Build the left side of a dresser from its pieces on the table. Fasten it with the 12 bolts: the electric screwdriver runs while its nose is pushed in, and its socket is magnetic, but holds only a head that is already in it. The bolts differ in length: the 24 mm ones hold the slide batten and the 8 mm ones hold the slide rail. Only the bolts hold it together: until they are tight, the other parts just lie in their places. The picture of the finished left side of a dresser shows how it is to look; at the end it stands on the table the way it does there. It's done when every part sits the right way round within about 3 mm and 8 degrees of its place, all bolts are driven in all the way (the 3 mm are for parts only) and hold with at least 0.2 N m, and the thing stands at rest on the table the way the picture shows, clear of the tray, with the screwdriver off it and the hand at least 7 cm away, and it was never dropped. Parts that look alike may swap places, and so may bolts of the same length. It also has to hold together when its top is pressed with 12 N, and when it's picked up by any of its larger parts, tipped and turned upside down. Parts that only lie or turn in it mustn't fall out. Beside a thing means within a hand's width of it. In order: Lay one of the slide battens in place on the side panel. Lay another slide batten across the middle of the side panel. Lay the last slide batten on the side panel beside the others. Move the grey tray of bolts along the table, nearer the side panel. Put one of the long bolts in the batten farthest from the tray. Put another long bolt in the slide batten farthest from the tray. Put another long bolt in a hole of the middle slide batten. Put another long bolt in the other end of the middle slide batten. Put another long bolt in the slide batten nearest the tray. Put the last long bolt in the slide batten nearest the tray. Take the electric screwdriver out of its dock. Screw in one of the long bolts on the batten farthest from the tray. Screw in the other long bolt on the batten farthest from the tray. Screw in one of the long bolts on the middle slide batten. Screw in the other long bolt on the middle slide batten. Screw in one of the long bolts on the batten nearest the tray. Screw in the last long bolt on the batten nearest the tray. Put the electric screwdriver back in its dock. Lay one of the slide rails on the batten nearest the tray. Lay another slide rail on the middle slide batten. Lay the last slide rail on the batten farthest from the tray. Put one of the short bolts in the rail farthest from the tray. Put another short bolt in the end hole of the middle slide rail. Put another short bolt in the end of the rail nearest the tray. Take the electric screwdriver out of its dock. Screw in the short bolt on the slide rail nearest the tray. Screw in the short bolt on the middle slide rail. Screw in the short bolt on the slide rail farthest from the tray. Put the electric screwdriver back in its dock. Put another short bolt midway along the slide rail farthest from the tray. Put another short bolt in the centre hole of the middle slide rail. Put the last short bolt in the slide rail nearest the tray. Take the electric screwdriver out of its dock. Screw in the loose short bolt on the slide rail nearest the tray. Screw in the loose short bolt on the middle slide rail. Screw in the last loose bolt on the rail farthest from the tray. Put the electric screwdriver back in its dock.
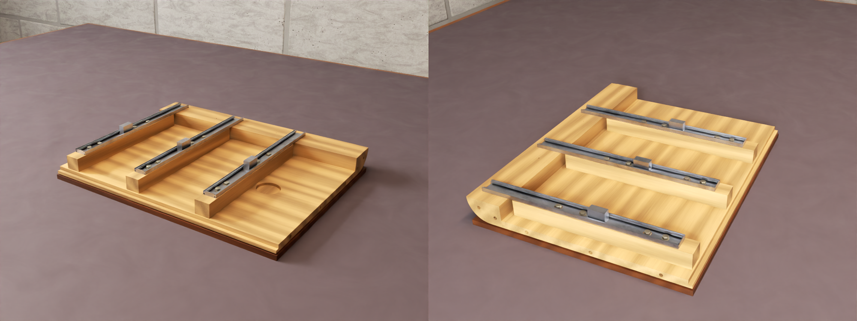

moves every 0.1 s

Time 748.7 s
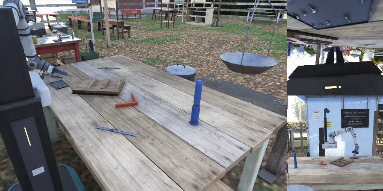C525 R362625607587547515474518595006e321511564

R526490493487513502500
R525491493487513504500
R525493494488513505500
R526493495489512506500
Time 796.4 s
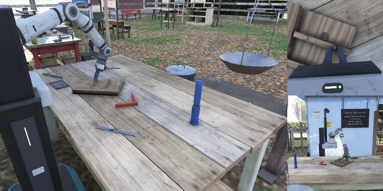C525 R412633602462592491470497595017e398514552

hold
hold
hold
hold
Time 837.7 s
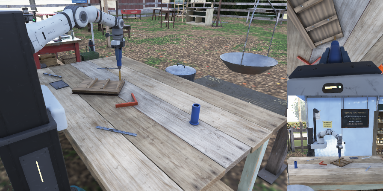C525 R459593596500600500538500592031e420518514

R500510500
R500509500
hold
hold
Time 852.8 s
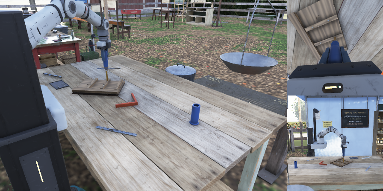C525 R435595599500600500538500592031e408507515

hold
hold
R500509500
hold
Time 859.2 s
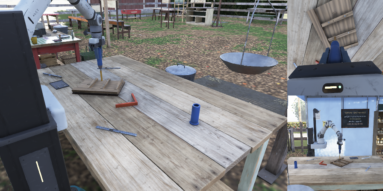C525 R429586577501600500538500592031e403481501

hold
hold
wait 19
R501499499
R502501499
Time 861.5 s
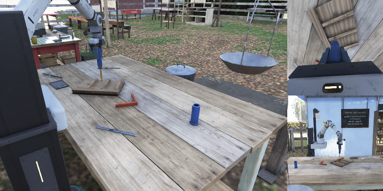C525 R429586577501600500538500592031e403481500

R503504499501500501500
R505507498
R506508497
R505506498
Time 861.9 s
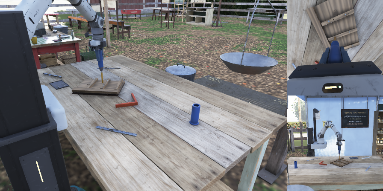C525 R431589576500600500538500592031e405482501

R503504499
R501503500
R500503500
R500503500500500501500
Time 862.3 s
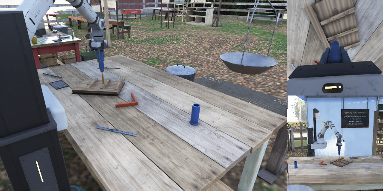C525 R432592576500600500538500592031e405483502

R500502499
R501502499
R500503499
R500503499
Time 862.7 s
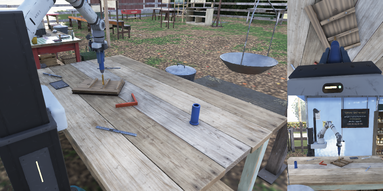C525 R432593575499600500538500592031e406484502

R500506500
R500508500
R500508500
hold
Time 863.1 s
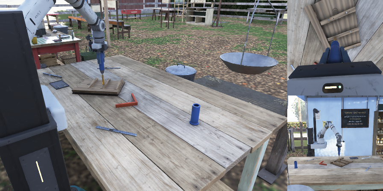C525 R432594575499600500538500592031e406484502

R500507500
hold
hold
hold
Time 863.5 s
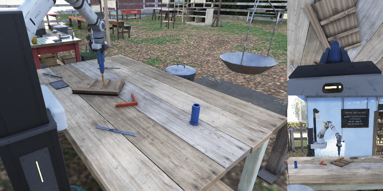C525 R432594575499600500538500592031e406484502

R500507500
hold
hold
R499507500
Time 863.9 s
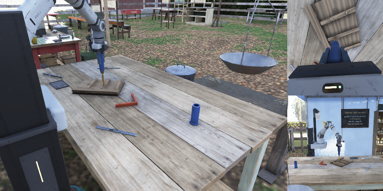C525 R432594575499600500538500592031e406484502

hold
R500507500
R500507500
hold
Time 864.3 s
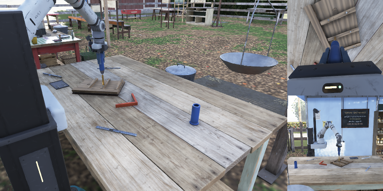C525 R432594575499600500538500592031e406485502

hold
R500507500
hold
R500507500
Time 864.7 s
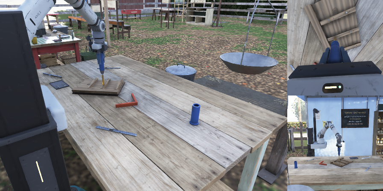C525 R432594575499600500538500592031e406485503

hold
hold
R499507500
hold
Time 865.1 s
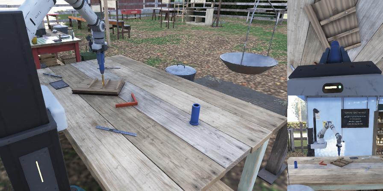C525 R432594575499600500538500592031e406485503

R500508500
hold
hold
hold
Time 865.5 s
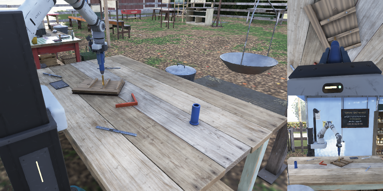C525 R432595575499600500538500592031e406485503

hold
hold
hold
hold
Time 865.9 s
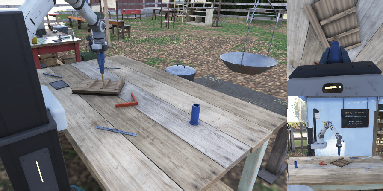C525 R432595575499600500538500592031e406485503

R499508500
hold
hold
hold
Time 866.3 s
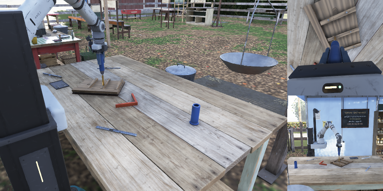C525 R432595575499600500538500592031e406485503

R500508500
hold
hold
hold
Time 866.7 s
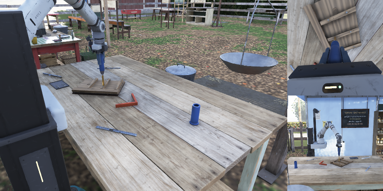C525 R432595575499600500538500592031e406485503

hold
hold
hold
hold
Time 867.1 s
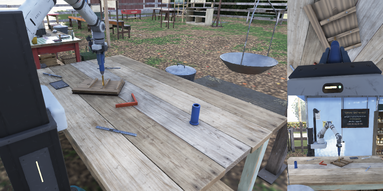C525 R432595575499600500538500592031e406485503

hold
hold
hold
hold
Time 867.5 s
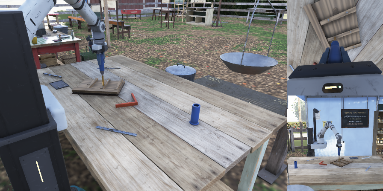C525 R432595575499600500538500592031e406485503

hold
R500504500
R500502500
R500499500
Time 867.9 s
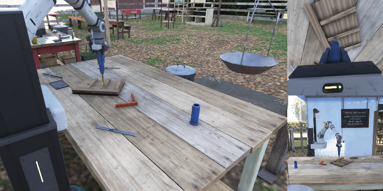C525 R432595575499600500538500592031e406485503

R500499500
R500500500
hold
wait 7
R499494499
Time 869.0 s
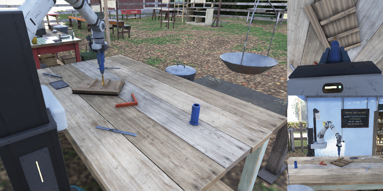C525 R432594575499600500538500592031e406484502

R499485499
R499477499
R500478499
R497486501
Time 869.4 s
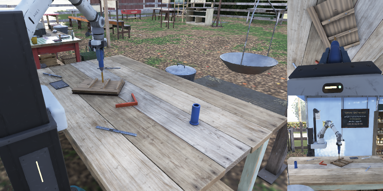C525 R432587575499600500538500592031e405481500

R492492502
R483494502
R476493504
R467494506
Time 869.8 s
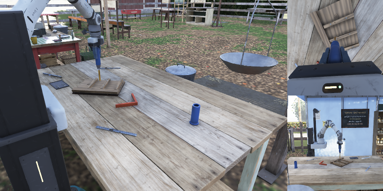C525 R425584576499600500538500592031e402479499

R461498507
R462502507
R467504506
R476504503
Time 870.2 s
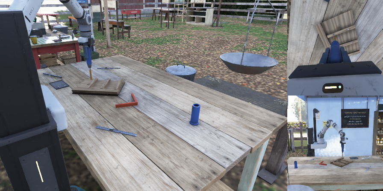C525 R410585579499600500538500592031e394478501

R485503501
R493501500
hold
hold
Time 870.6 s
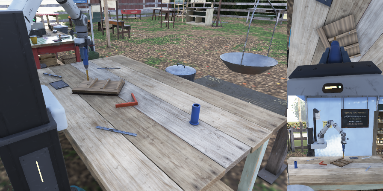C525 R405586580499600500538500592031e392479502

hold
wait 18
R501501499
R502503499
R503505498
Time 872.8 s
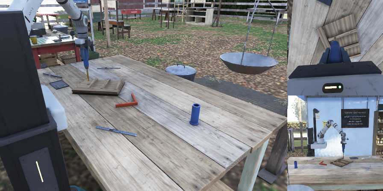C525 R406588580499600500538500592031e392479502

R504507497
R504507497
R504505498
R502504498
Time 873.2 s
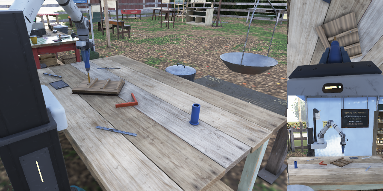C525 R408591578499600500538500592031e393480502

R501503499
R500503500
R500502500
R500502499
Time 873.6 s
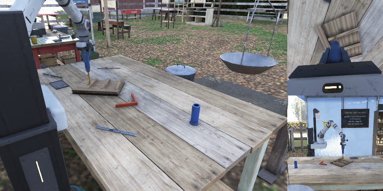C525 R408592578499600500538500592031e393481503

R501503500
R501505500
R501507500
R501508500
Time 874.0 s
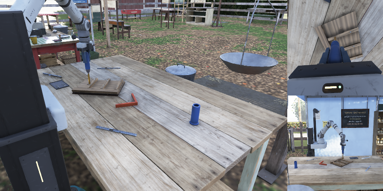C525 R408593578498600501538500592031e394481503

R501509500
R501509499
hold
hold
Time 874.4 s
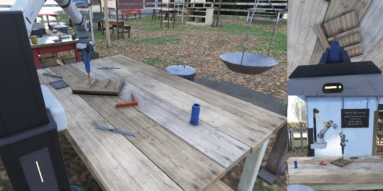C525 R408594578499600500538500592031e394482504

R500507500
hold
R500507500
hold
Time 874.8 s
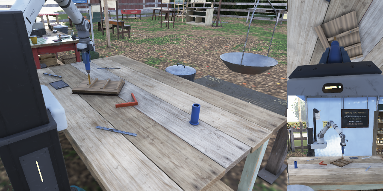C525 R408594578499600500538500592031e394482504

R500507500
hold
R500507500
hold
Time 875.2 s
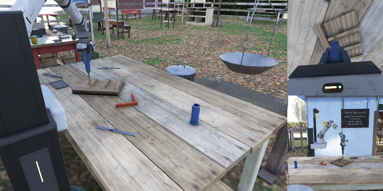C525 R408594578499600500538500592031e394482504

R500508500
hold
hold
hold
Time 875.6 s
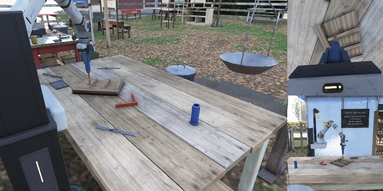C525 R408594578499600500538500592031e394482504

hold
hold
hold
R500508500
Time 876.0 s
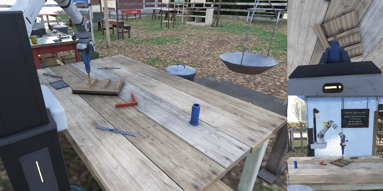C525 R408594578499600500538500592031e394482504

hold
hold
hold
hold
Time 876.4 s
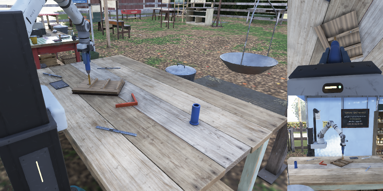C525 R408595578499600500538500592031e394482504

hold
R500508500
hold
hold
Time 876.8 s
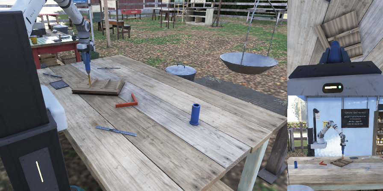C525 R408595578499600500538500592031e394482504

hold
hold
R500508500
hold
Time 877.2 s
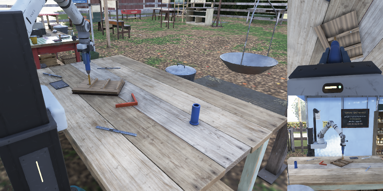C525 R408595578499600500538500592031e394482504

hold
hold
R499508500
hold
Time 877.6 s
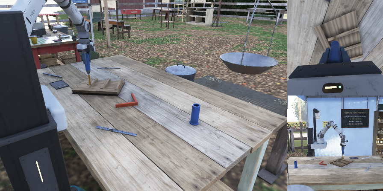C525 R408595578499600500538500592031e394482504

R500508500
hold
R500508500
hold
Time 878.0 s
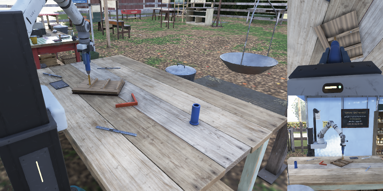C525 R408595578499600500538500592031e394483504

hold
hold
hold
hold
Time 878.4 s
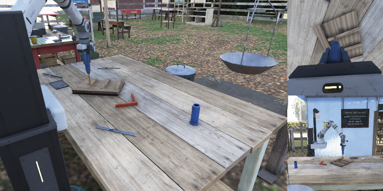C525 R408595578499600500538500592031e394483504

hold
hold
hold
R500505500
